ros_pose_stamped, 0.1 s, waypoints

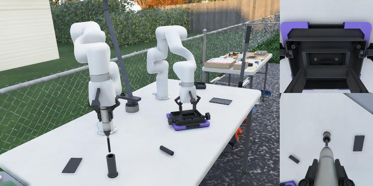R 382 -619 295, 1 0 -100, -87 -50 -1, 33. L 438 18 96, 0 -1 -100, -70 -71 1, 79. Camera 1039 -1213 677, -59 74 -32, 80 60 -7
right_pose: {position: {x: 0.3822, y: -0.6185, z: 0.2951}, orientation: {x: -0.866, y: 0.500, z: -0.007, w: 0.002}}
right_gripper: {position: 0.0332}
left_pose: {position: {x: 0.4381, y: 0.0180, z: 0.0963}, orientation: {x: 0.925, y: -0.381, z: 0.000, w: 0.003}}
left_gripper: {position: 0.0786}

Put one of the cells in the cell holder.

right_pose: {position: {x: 0.3821, y: -0.6181, z: 0.2962}, orientation: {x: -0.866, y: 0.500, z: -0.007, w: 0.002}}
right_gripper: {position: 0.0001}
left_pose: {position: {x: 0.4391, y: 0.0186, z: 0.0895}, orientation: {x: 0.925, y: -0.380, z: -0.002, w: 0.000}}
left_gripper: {position: 0.0694}
